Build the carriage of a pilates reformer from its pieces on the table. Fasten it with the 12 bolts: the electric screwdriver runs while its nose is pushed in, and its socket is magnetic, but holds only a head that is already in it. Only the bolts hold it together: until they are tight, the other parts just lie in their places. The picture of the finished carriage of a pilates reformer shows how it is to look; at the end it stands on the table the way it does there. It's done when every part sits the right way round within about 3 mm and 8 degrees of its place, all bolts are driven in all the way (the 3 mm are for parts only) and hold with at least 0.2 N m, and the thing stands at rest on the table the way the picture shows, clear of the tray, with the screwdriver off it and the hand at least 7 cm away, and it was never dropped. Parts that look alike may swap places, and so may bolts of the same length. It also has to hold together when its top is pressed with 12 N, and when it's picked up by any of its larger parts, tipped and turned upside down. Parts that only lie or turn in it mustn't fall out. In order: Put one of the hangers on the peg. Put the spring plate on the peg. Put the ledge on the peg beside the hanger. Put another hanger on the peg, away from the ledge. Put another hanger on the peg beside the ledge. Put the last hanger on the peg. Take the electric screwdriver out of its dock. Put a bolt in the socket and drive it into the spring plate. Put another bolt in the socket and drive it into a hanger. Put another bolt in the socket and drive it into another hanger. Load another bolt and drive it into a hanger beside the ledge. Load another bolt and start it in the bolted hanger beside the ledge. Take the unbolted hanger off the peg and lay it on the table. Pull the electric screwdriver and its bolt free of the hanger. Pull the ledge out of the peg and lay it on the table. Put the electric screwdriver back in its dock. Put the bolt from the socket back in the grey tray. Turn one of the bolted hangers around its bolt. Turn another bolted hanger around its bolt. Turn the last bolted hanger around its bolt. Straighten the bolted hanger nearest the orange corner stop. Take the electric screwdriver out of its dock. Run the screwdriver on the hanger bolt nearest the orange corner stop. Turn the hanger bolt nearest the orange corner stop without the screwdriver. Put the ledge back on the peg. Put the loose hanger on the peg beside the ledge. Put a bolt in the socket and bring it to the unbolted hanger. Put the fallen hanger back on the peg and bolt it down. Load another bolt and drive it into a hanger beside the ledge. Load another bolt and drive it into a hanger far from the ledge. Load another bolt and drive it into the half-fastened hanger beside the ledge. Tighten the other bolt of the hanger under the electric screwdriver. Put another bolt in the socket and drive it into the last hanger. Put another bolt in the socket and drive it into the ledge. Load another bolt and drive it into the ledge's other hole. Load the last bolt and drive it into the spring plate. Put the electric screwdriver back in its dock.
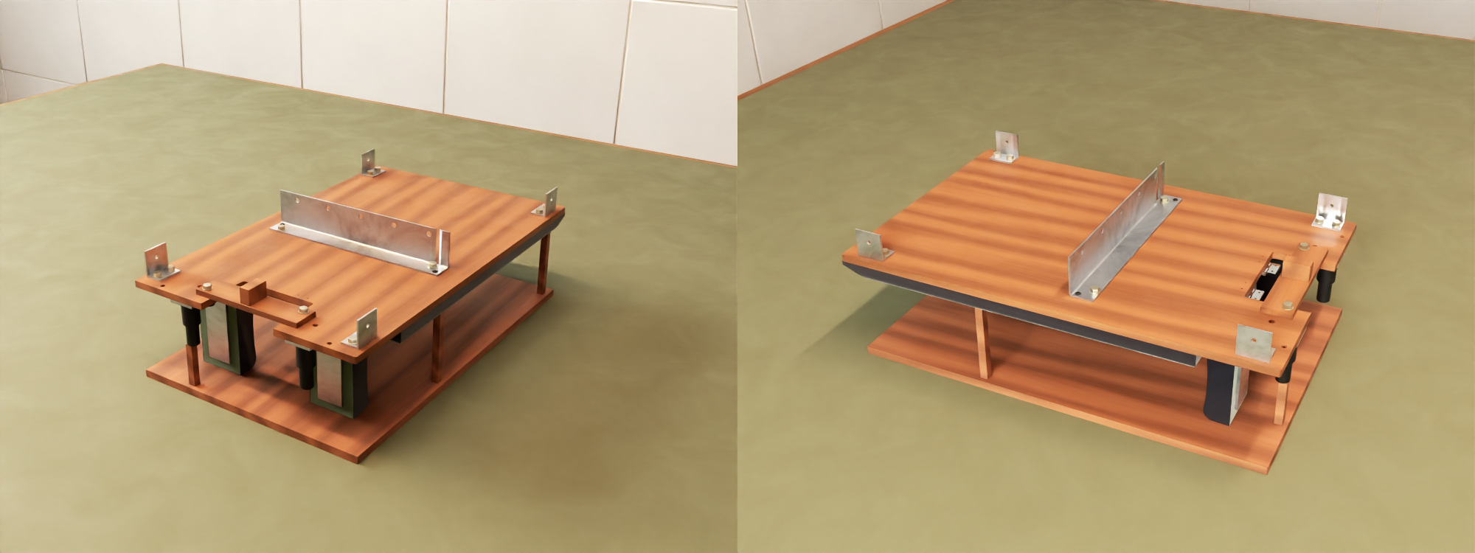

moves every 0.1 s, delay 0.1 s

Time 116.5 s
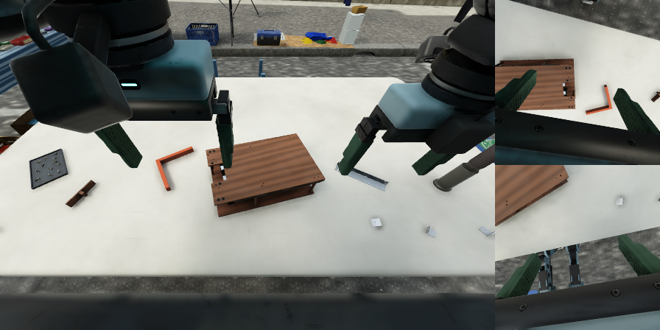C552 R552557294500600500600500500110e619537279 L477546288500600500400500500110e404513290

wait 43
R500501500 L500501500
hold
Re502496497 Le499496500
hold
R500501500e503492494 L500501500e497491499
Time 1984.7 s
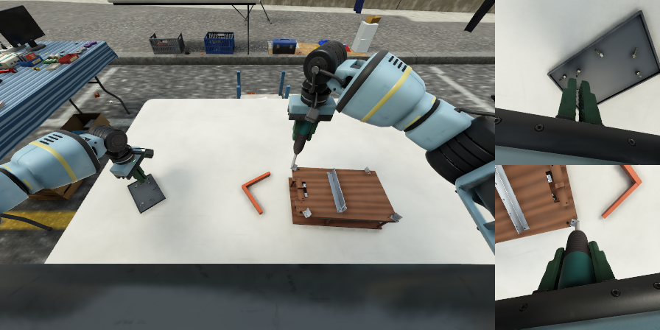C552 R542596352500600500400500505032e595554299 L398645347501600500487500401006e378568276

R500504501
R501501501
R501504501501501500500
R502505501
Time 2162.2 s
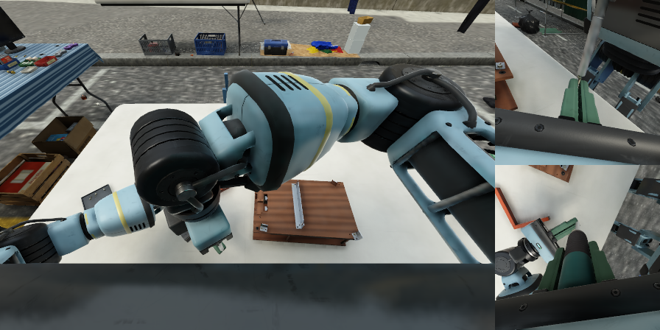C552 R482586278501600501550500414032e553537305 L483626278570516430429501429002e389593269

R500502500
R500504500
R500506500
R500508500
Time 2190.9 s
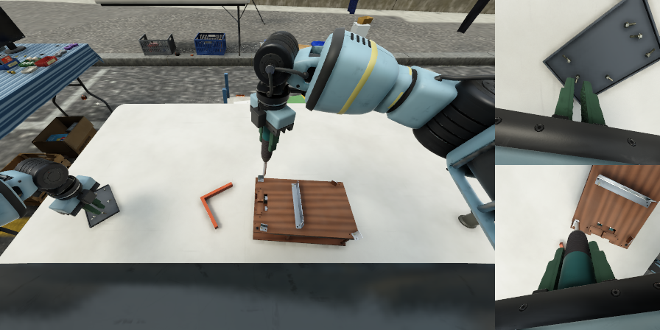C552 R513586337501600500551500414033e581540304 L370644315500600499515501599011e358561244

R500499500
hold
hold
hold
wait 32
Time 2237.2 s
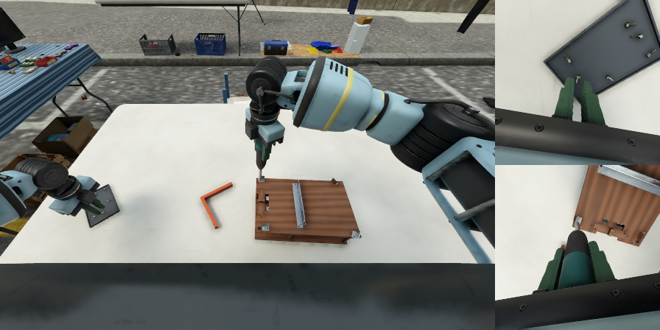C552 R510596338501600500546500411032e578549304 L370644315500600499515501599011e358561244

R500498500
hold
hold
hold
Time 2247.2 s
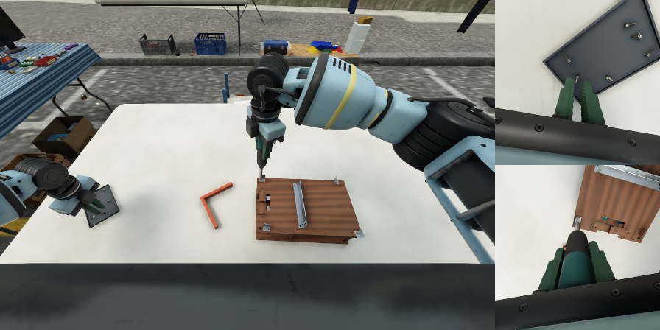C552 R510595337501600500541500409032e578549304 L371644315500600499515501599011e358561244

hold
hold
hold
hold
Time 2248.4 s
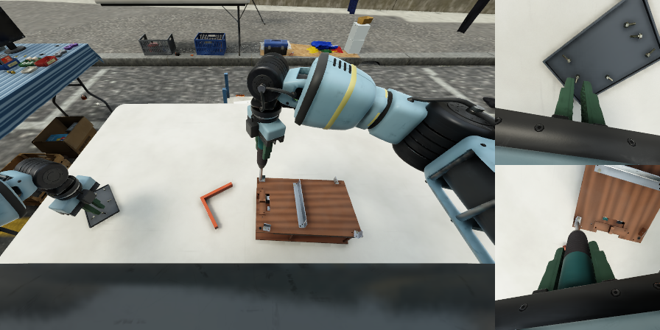C552 R510595337501600500541500409032e578549304 L370644315500600499515501599011e358561244

hold
hold
hold
hold
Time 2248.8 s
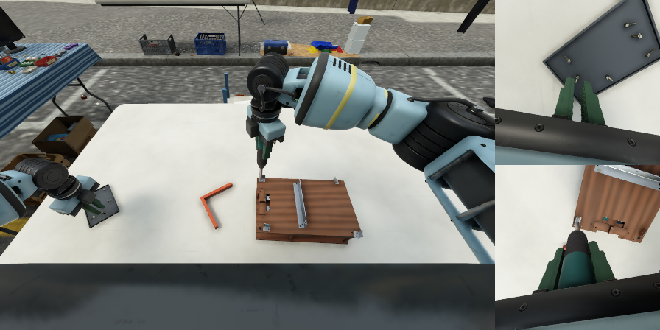C552 R510595337501600500541500409032e578549304 L371644315500600499515501599011e358561244

hold
hold
hold
hold
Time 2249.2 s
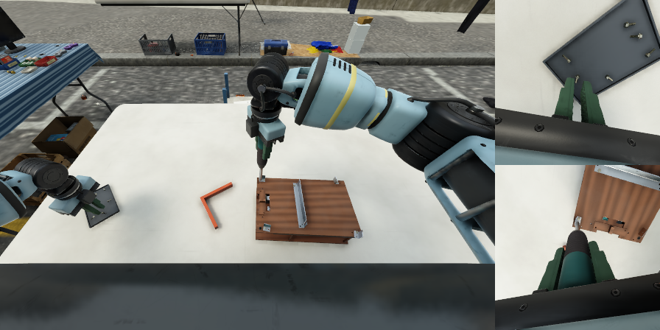C552 R510595337501600500541500409032e578549304 L371644315500600499515501599011e358561244

hold
hold
hold
hold
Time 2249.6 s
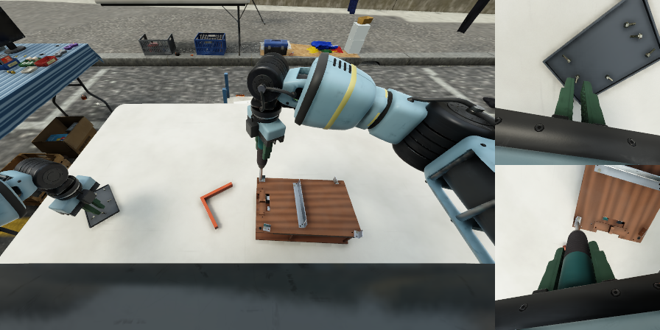C552 R510595337501600500541500409032e578549304 L371644315500600499515501599011e358561244

hold
hold
hold
R500501500500501500500
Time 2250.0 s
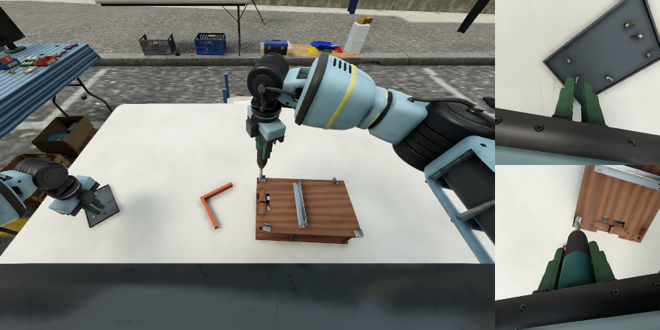C552 R510595337501600500541500409032e578549304 L370644315500600499515501599011e358561244

R500505500
R500507500
R500502500
R500496500
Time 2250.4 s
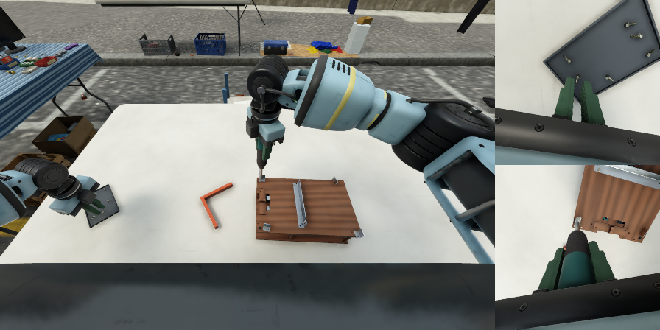C552 R510595338501600500540500409032e578549304 L370644315500600499515501599011e358561244

hold
hold
hold
hold
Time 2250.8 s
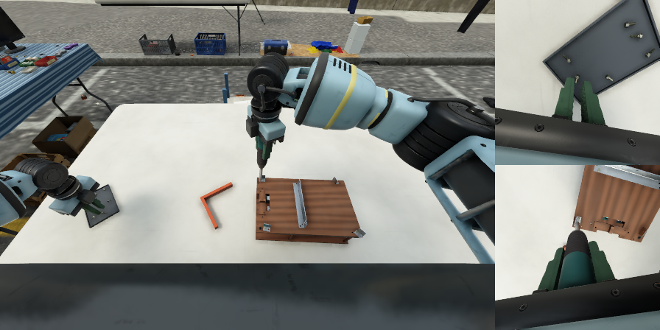C552 R510595337501600500540500409032e578549304 L371644315500600499515501599011e358561244

hold
hold
hold
hold
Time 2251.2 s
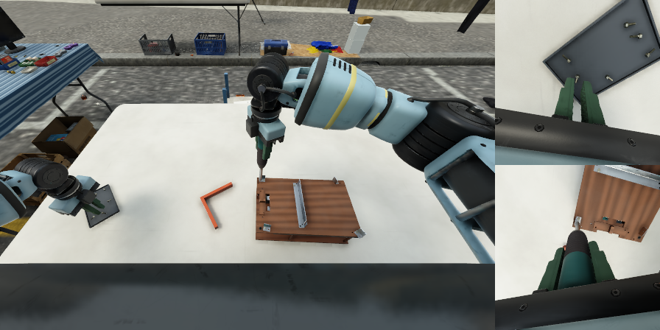C552 R510595337501600500540500409032e578549304 L371644315500600499515501599011e358561244

hold
hold
hold
hold
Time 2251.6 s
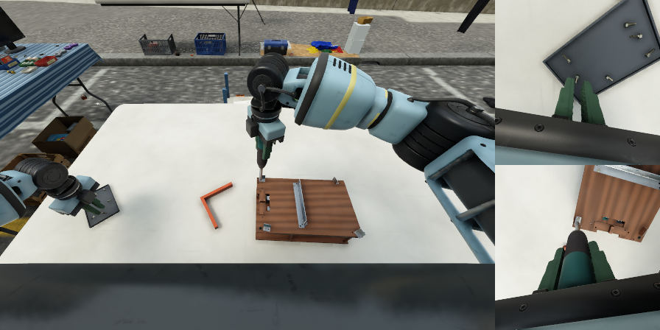C552 R510595337501600500540500409032e578549304 L370644315500600499515501599011e358561244

hold
hold
hold
hold
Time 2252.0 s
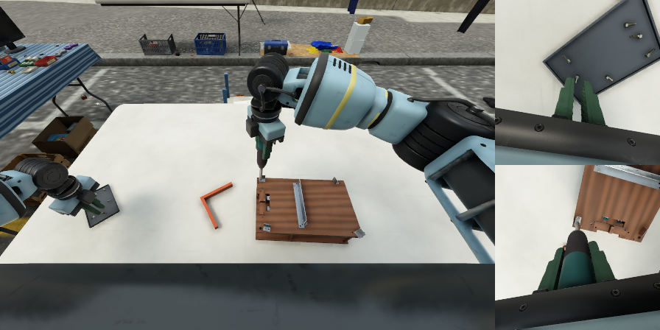C552 R510595337501600500540500409032e578549304 L370644315500600499515501599011e358561244

hold
hold
hold
hold
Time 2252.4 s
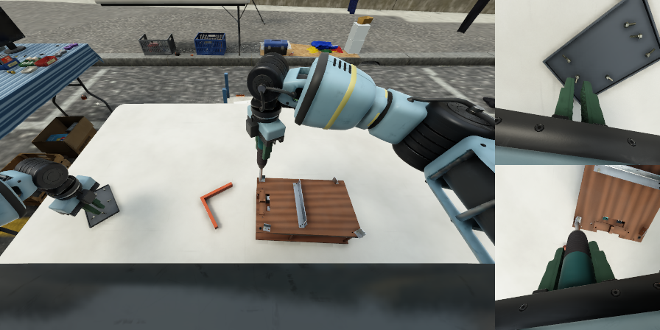C552 R510595337501600500540500409032e578549304 L371644315500600499515501599011e358561244

hold
hold
hold
hold
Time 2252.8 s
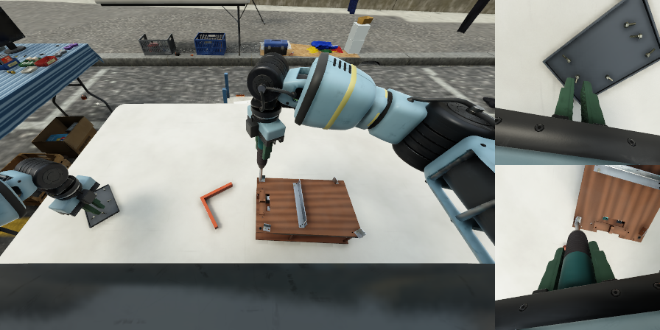C552 R510595337501600500540500409032e578549304 L371644315500600499515501599011e358561244

hold
hold
hold
hold
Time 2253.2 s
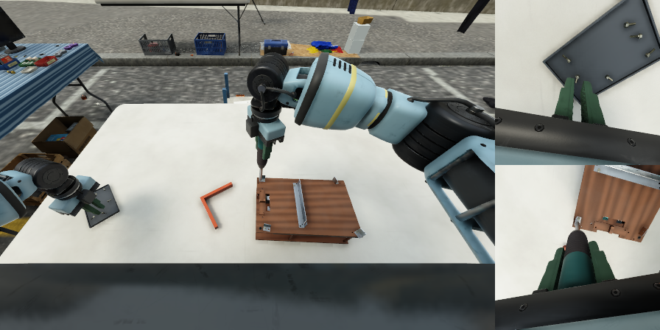C552 R510595337501600500540500409032e578549304 L371644315500600499515501599011e358561244

hold
hold
hold
hold
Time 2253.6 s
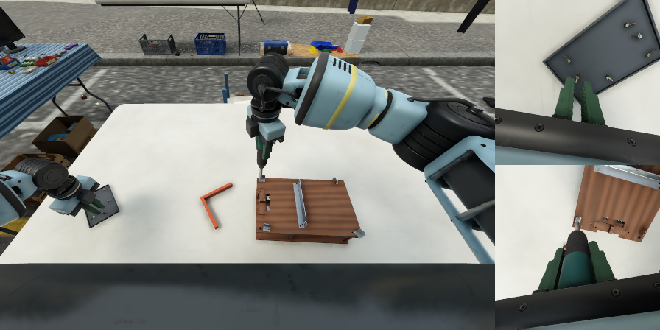C552 R510595337501600500540500409032e578549304 L371644315500600499515501599011e358561244

hold
hold
hold
hold
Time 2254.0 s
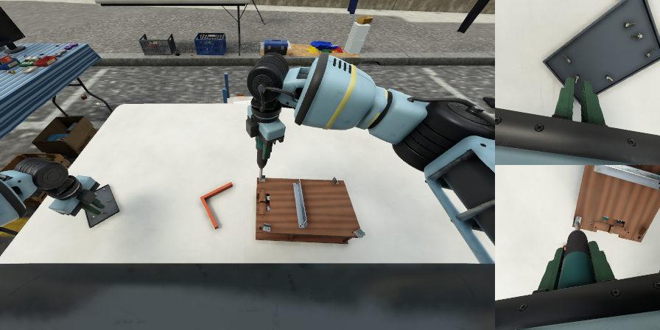C552 R510595337501600500540500409032e578549304 L371644315500600499515501599011e358561244

hold
hold
R500499500500501500500
R500502500
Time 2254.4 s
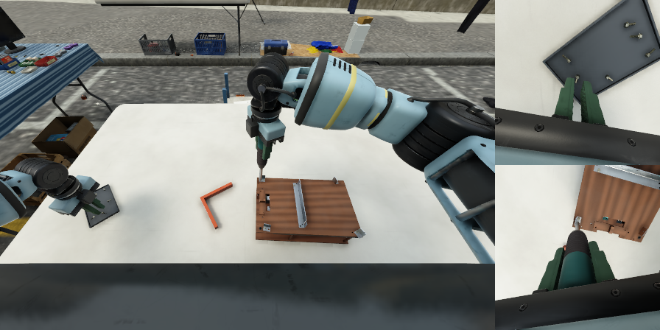C552 R510595337501600500540500408032e578549304 L371644315500600499515501599011e358561244

R499507500
R500505500
R500498500
R500496500
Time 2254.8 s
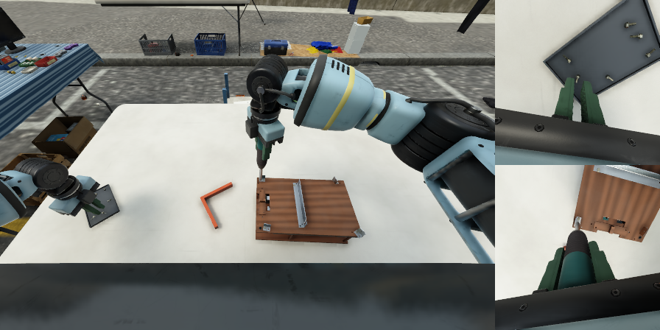C552 R510595338501600500540500408032e578549304 L370644315500600499515501599011e358561244

hold
R500498500500501500500
hold
hold
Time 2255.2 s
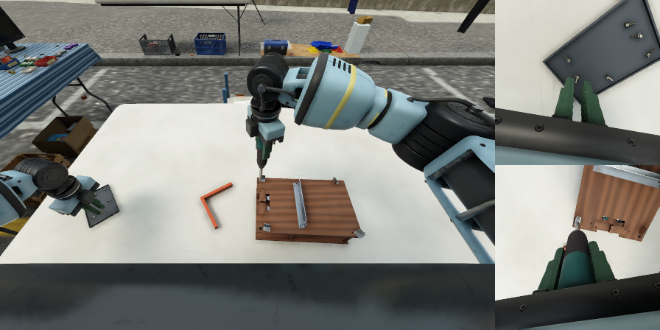C552 R510595337501600500539500408032e578549304 L371644315500600499515501599011e358561244

hold
hold
hold
hold
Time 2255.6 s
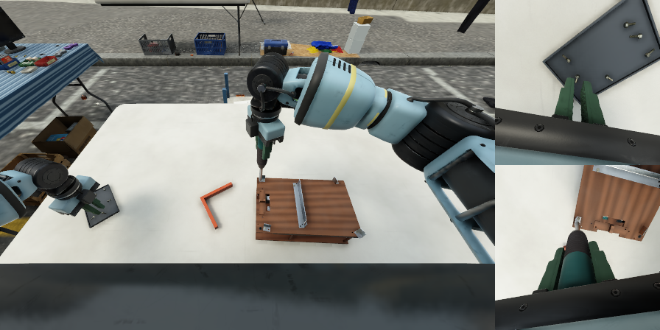C552 R510595337501600500539499408032e578549304 L371644315500600499515501599011e358561244

R500499500
R500501500
R500506500
R500507500
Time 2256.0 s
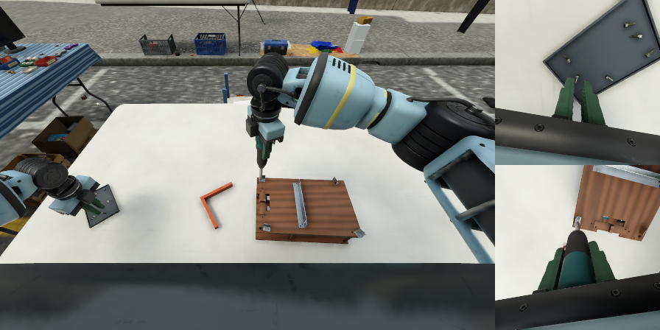C552 R510596338501600500539500408032e578549304 L370644315500600499515501599011e358561244

R500501500
R500497500500501500500
R500498500
hold
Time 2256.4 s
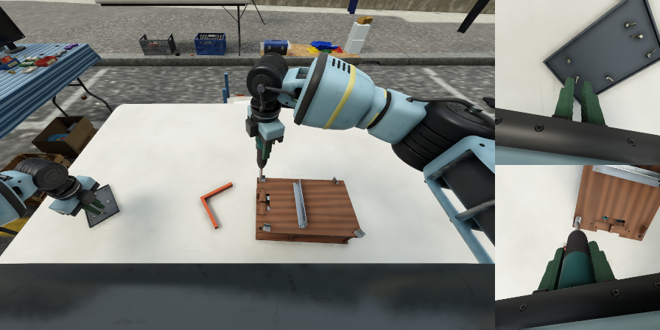C552 R510595338501600500538499408032e578549304 L371644315500600499515501599011e358561244

hold
hold
hold
hold
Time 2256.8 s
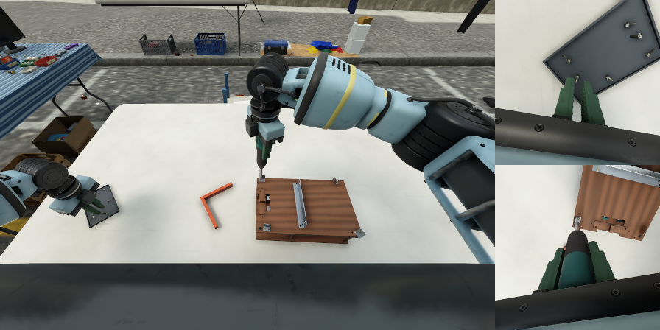C552 R510595338501600500538499408032e578549304 L371644315500600499515501599011e358561244

hold
hold
hold
R500500500
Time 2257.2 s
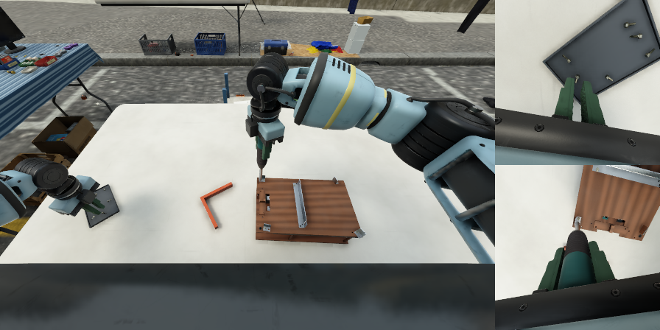C552 R510595338501600500538499408032e578549304 L371644315500600499515501599011e358561244

R500505500
R500507500
R500502500500501500500
R500497500
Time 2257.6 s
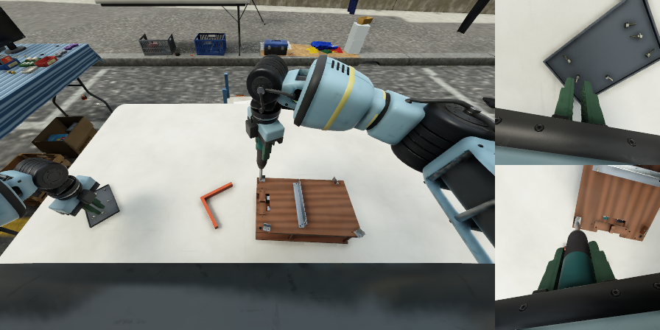C552 R510595338501600500537499407032e578549304 L370644315500600499515501599011e358561244

R500497500
hold
hold
hold
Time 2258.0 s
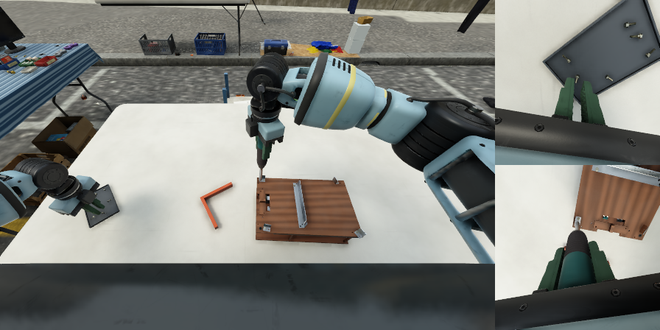C552 R510595337501600500537499407032e578549304 L371644315500600499515501599011e358561244

hold
hold
hold
hold
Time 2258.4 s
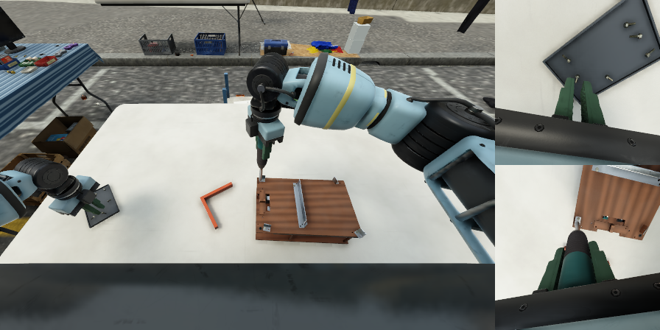C552 R510595337501600500537499407032e578549304 L371644315500600499515501599011e358561244

hold
R500500500
R500504500
R500507500500501500500
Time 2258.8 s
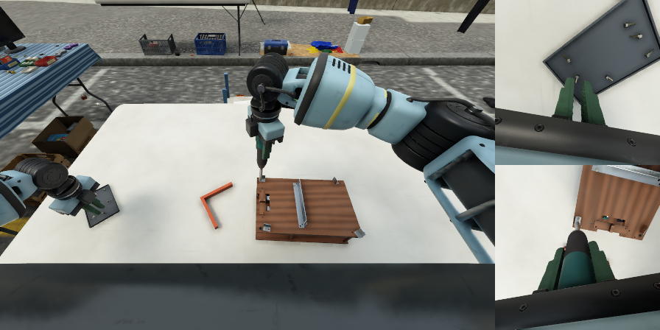C552 R510596337501600500537499407032e578549304 L370644315500600499515500599011e358561244

R500503500
R500497500
hold
R500499500
